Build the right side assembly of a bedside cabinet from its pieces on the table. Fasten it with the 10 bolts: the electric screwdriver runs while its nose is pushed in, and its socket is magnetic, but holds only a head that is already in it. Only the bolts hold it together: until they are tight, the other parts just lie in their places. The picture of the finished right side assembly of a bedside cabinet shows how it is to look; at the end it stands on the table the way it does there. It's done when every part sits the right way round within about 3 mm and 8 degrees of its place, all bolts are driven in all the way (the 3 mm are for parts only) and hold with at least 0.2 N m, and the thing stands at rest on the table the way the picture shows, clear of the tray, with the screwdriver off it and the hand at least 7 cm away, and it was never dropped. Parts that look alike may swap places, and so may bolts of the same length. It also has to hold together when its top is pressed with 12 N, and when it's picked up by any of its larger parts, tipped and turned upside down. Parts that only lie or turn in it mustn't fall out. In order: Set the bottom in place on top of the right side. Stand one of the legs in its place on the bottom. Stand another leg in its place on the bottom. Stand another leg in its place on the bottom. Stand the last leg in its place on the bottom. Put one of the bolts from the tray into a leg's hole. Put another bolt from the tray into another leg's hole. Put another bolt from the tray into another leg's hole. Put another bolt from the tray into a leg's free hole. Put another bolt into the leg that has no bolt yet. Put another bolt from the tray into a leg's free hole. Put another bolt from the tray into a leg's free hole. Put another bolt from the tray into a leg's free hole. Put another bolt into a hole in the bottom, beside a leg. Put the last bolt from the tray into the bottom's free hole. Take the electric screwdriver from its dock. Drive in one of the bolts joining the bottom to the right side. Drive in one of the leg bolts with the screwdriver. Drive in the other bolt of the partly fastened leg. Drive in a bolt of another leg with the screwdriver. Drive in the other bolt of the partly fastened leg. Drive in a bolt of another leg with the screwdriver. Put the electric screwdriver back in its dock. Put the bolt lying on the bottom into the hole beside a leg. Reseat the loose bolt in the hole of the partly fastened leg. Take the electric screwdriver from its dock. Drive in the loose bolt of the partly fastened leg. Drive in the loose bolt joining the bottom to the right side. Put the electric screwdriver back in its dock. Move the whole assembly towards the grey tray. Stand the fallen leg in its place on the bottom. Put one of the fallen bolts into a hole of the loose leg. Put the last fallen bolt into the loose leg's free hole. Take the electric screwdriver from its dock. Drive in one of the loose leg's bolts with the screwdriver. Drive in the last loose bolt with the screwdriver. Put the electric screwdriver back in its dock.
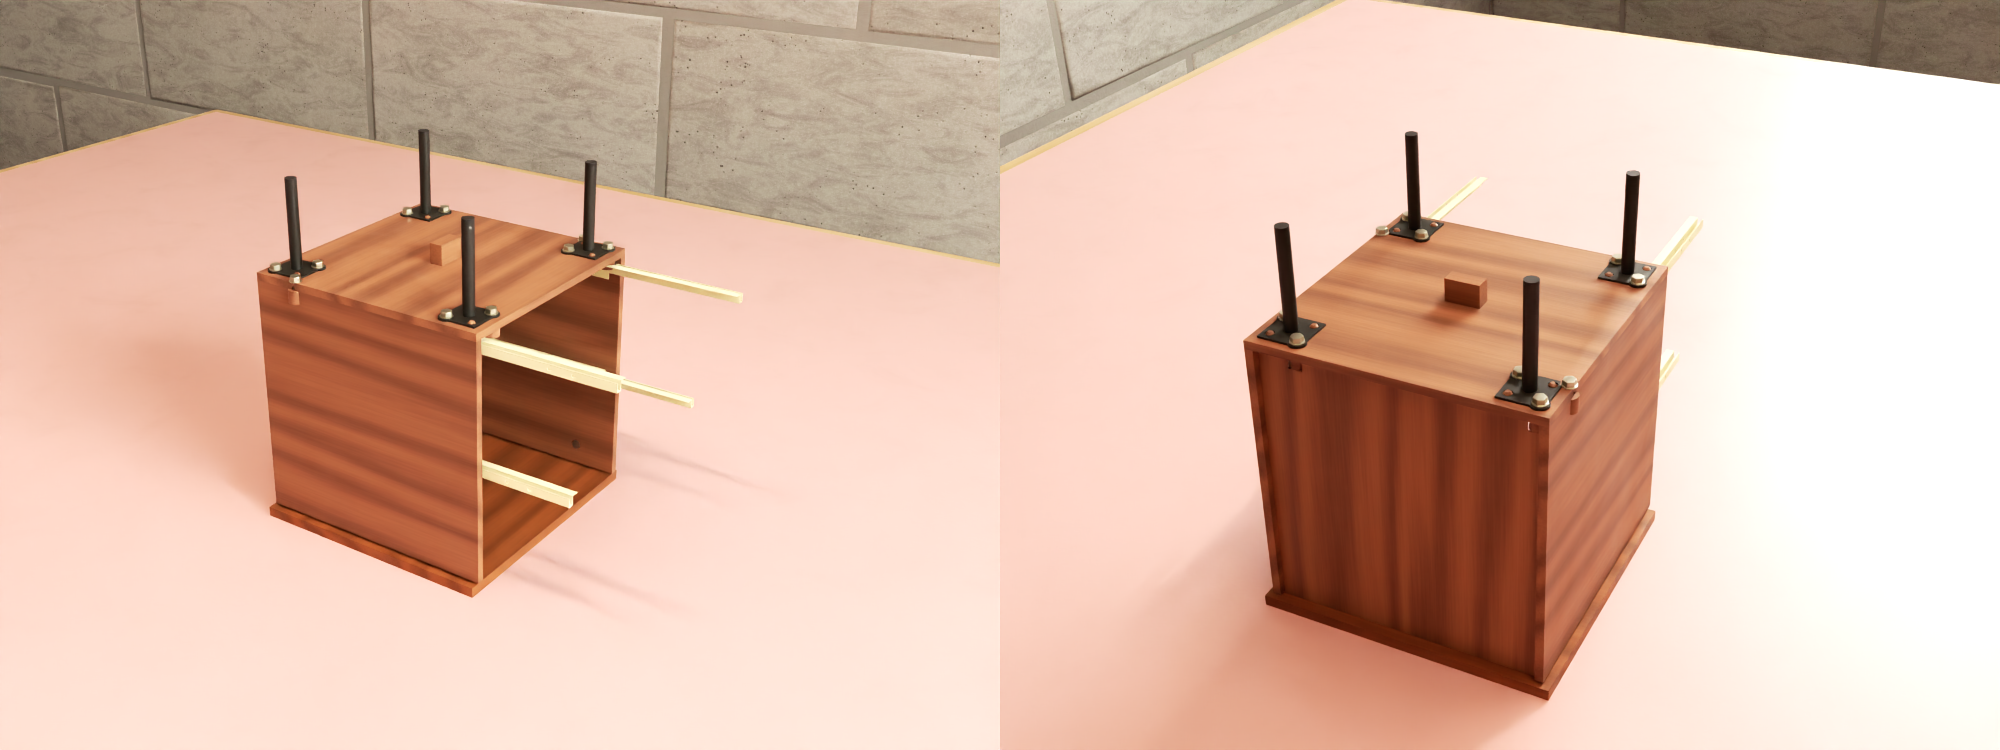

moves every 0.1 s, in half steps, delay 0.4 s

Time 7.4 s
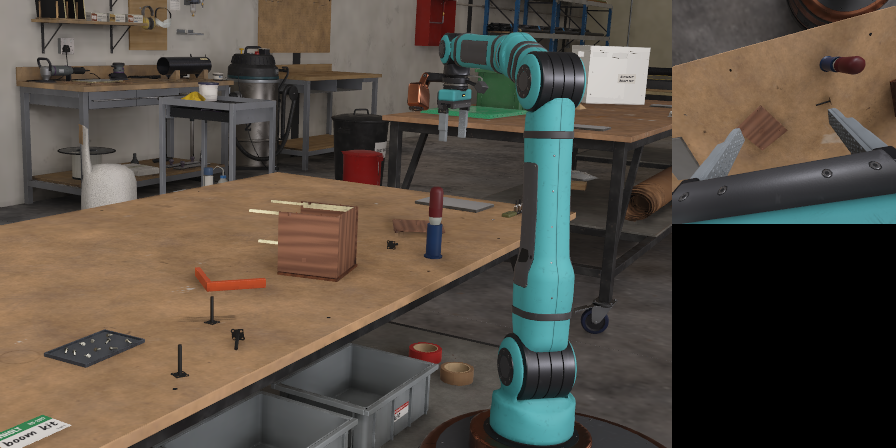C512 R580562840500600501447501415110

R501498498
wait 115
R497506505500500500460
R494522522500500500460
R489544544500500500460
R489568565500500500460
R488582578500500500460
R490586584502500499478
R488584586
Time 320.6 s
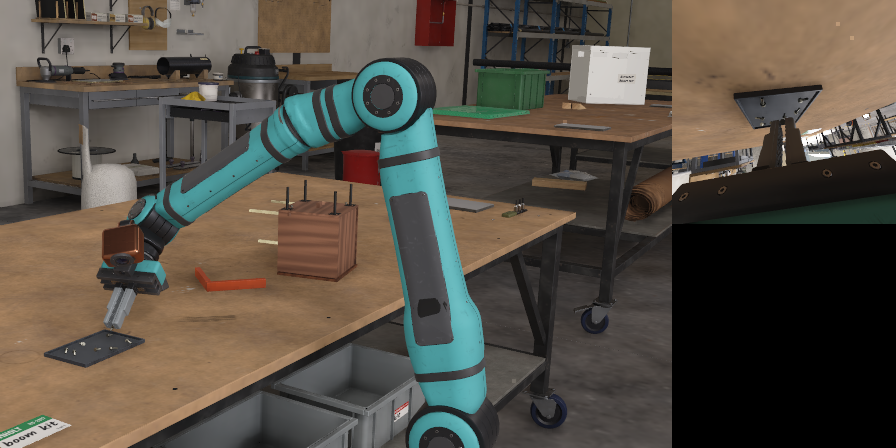C512 R407624627483568429597500476006

R591460608532502489500
R593458607532502489500
R591460608534504489500
R591462608534504487500
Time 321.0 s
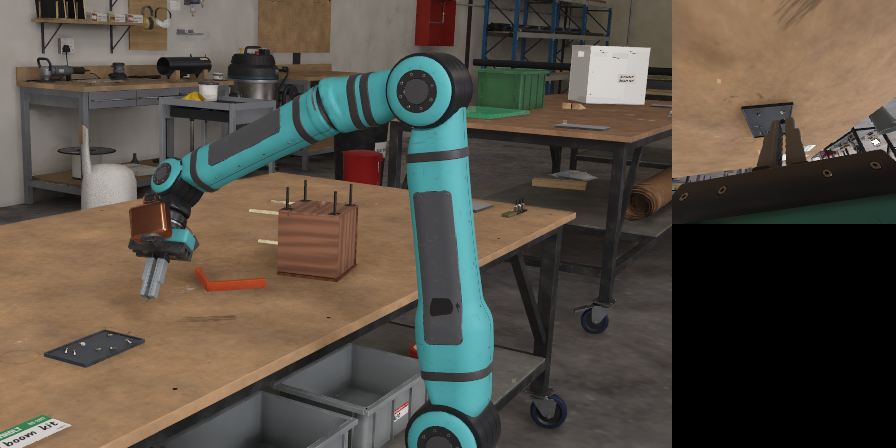C512 R420616644486582444597499475006

R589462606534504487500
R589458606534502489500
R590454604534502489500
R592454603534502489500
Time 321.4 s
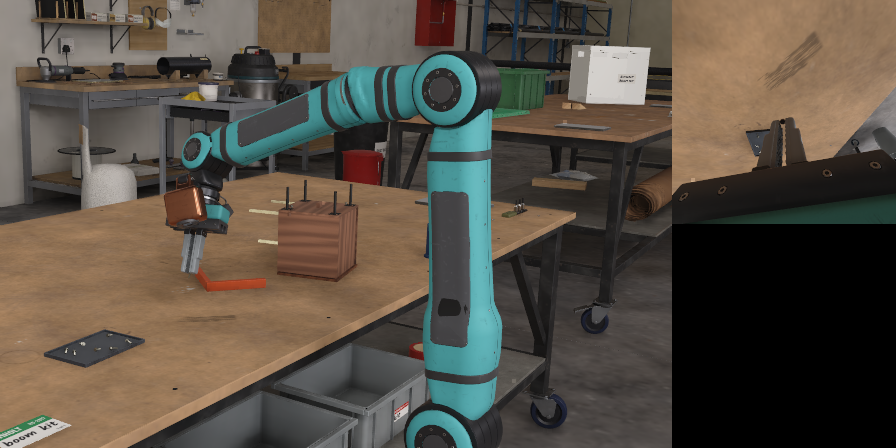C512 R436609663491592461596498472006

R592458603534504489500
R589460606534504489500
R585460607534504489500
R583460606532504489500
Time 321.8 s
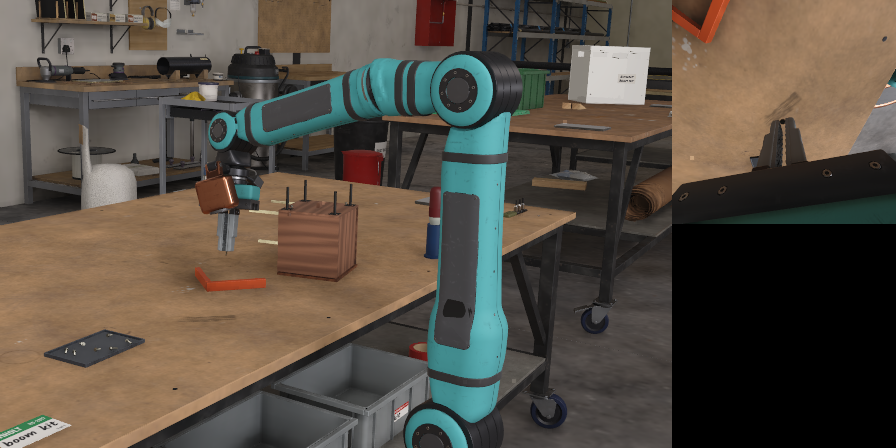C512 R452602681496598479595497470006

R584458604533504491500
R588454604535502491500
R592456603535502491500
R593458605535504491500
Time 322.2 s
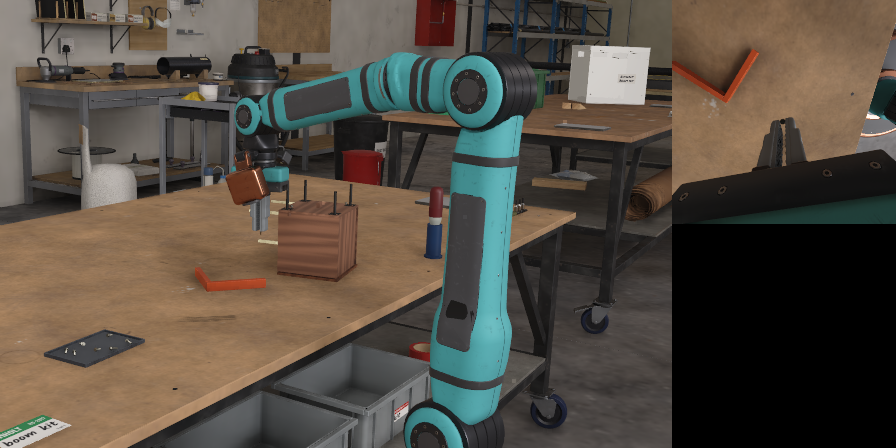C512 R467595699502600499595497468006

R591460608533504491500
R587462607533504491500
R576486595527502493500
R559518579521502494500
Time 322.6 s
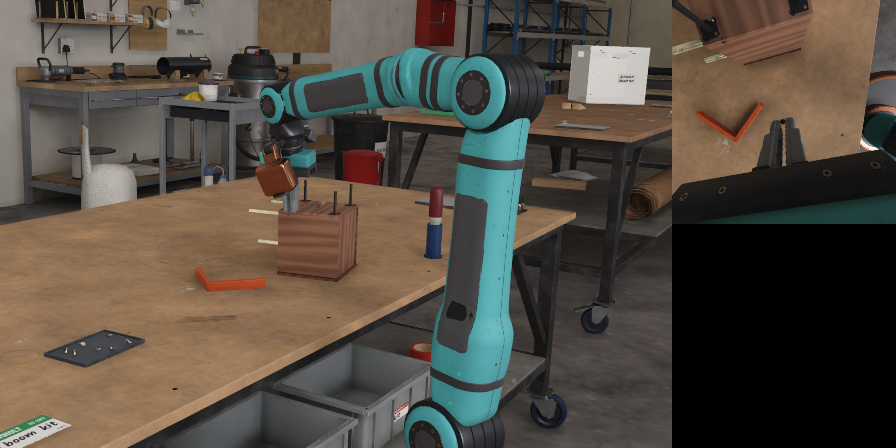C512 R482587717507598517594499466006

R537546554
R519552532
R508538512
R503518503502500499500
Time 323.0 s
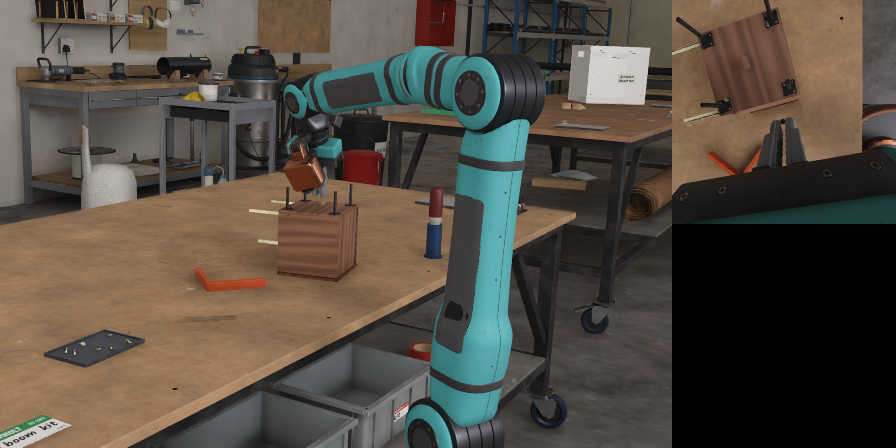C512 R496583734512593534593501464006

hold
hold
hold
hold
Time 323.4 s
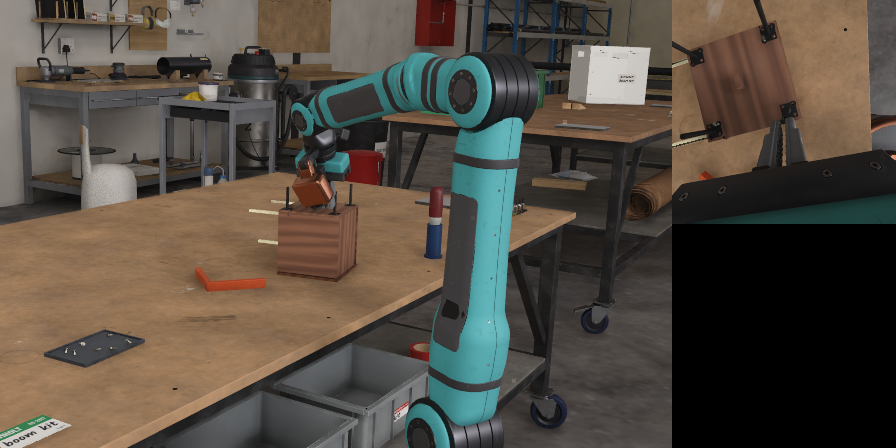C512 R500591740513592537593501464006

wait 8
R501500498
R502504499499500498500
R504506501
R503508503
R502506501499502498500
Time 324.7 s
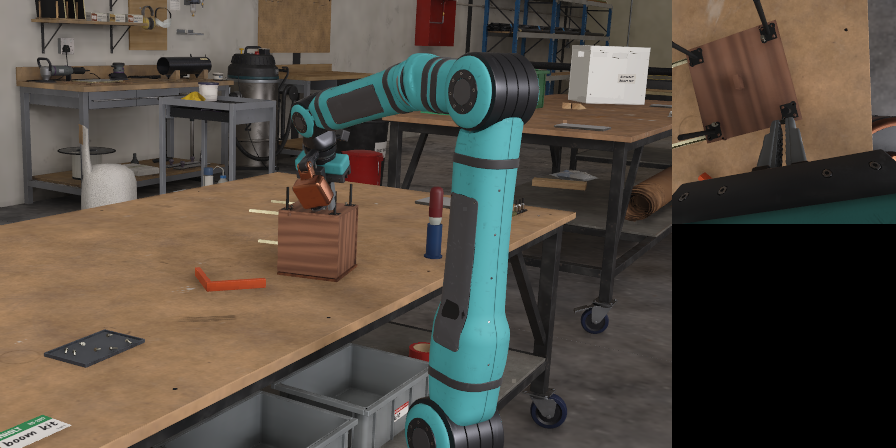C512 R500591740514592538593501464006

R502506499
R503504497
R503504497
R503504497
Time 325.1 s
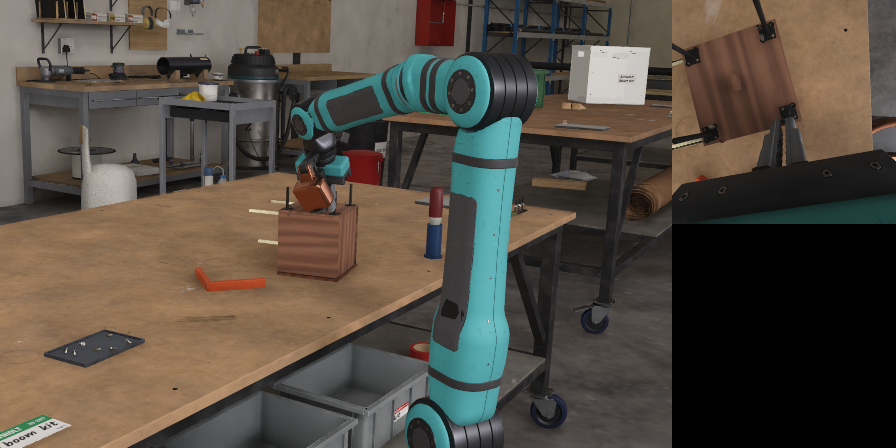C512 R500592741514592537593500464006

R501504498
R501506498
R501504498
R501504498
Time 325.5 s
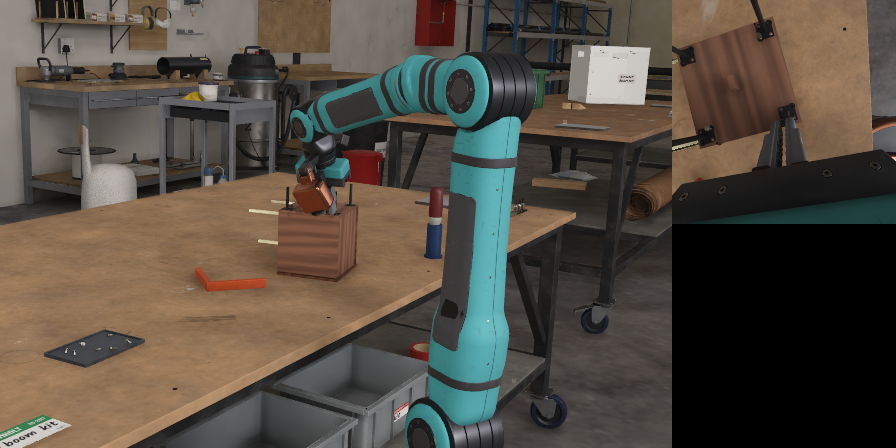C512 R500594741515592537593499463006

R501498498
hold
hold
hold
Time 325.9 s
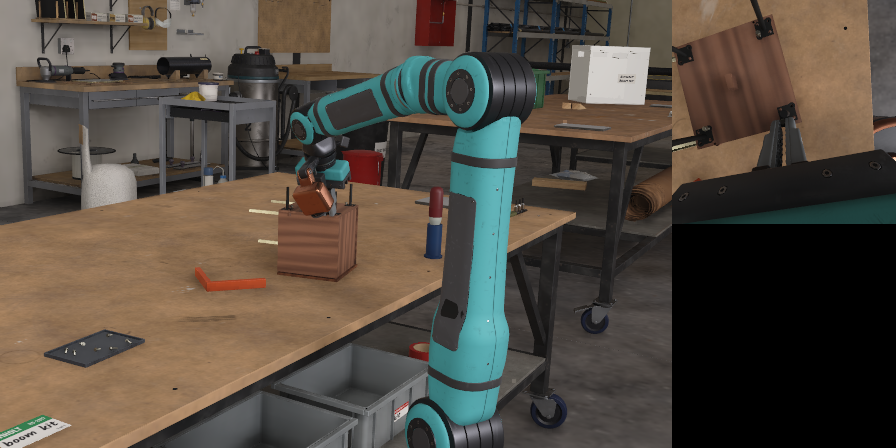C512 R500595741515592537593500463006

hold
hold
hold
R499498498
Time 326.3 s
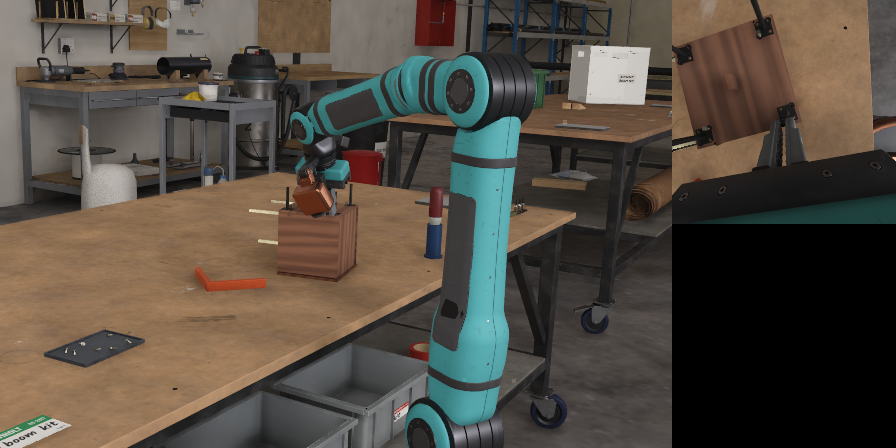C512 R500595741515592537593499463006

R498500499
hold
hold
hold
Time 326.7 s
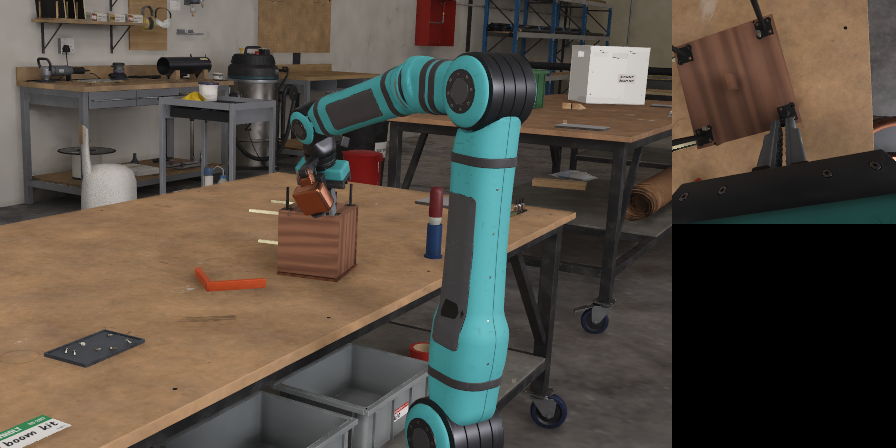C512 R500595741515592537593500463006

R501500498
hold
R502500499
R500500500
R499502498
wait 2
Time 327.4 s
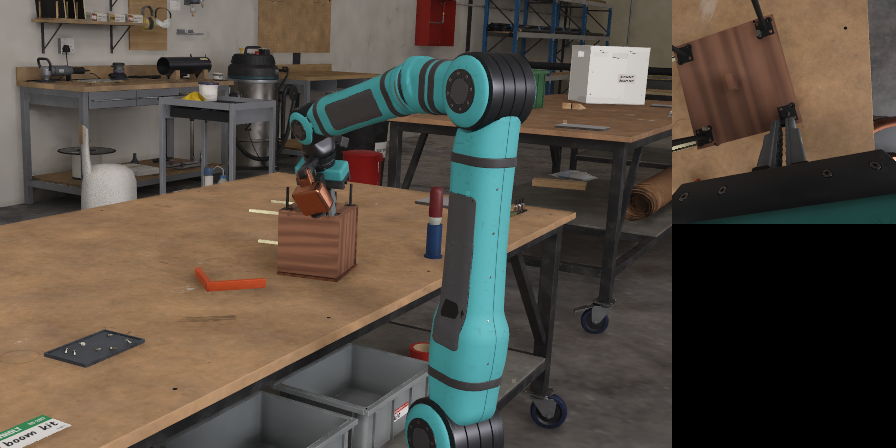C512 R500595741516592537593499463006

R501502498
hold
R501500498
hold
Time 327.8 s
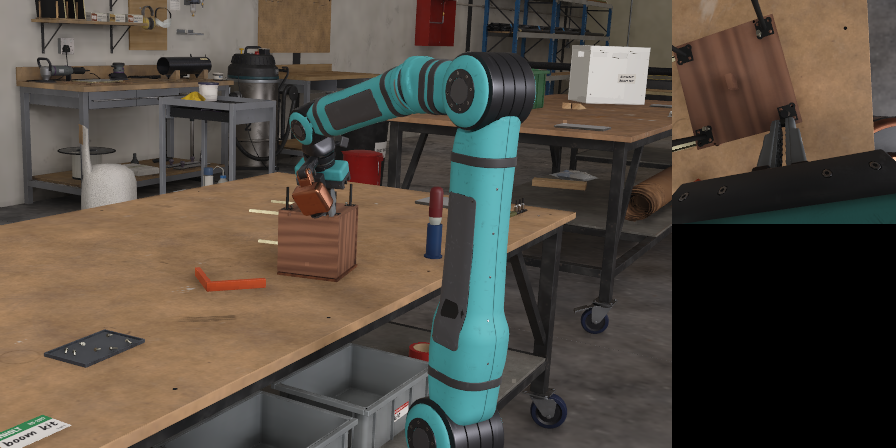C512 R500595741516591537593499463006

hold
R501500498498500501514
R501500498499500502504
hold
R499490498
R500474494
R497462490
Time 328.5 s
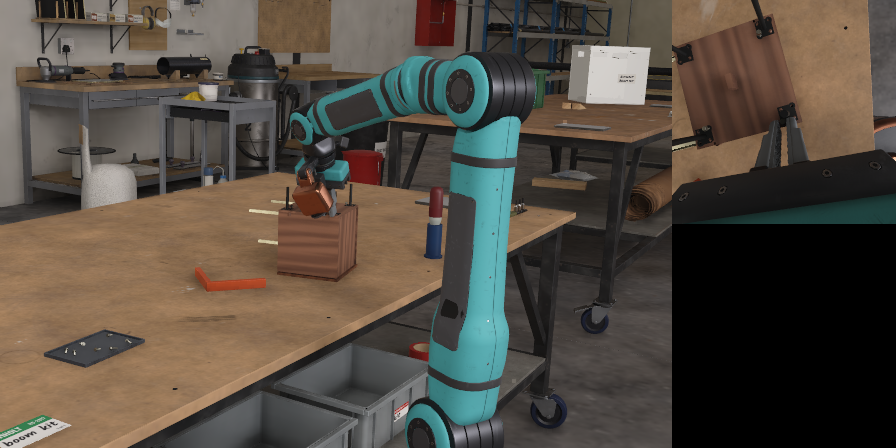C512 R500595741516592537593499463015

R497460488
R497470490
R498482494
hold
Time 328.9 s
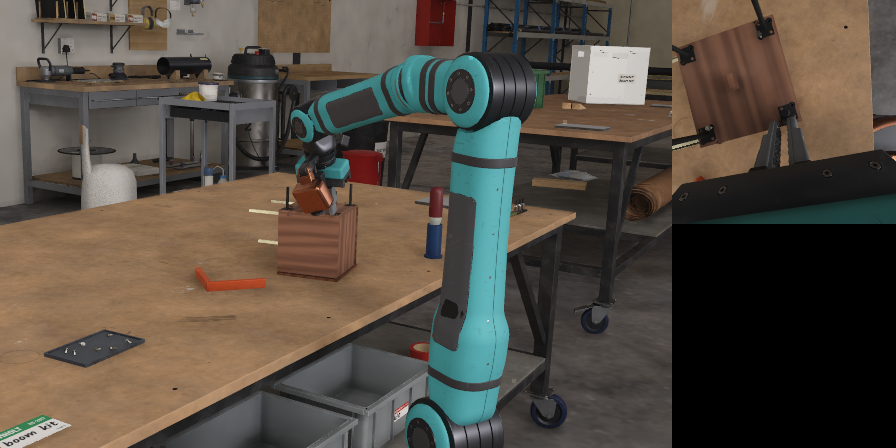C512 R500593740515592537593500463010

hold
hold
hold
hold
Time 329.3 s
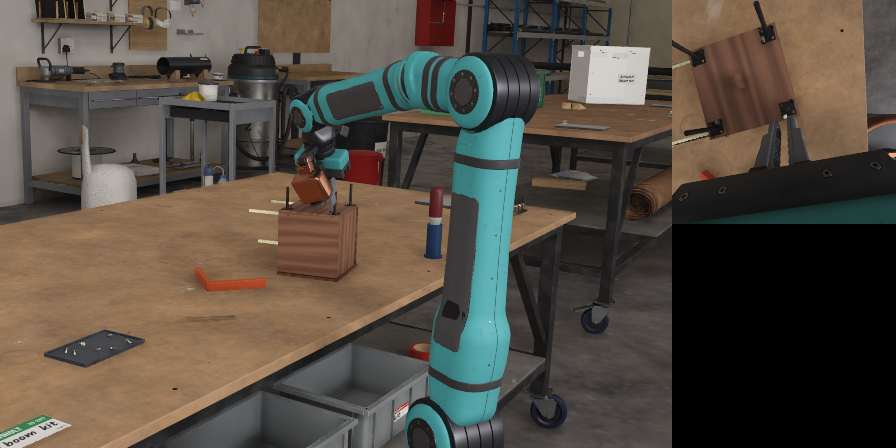C512 R499588739515592537593500463010

hold
hold
hold
hold
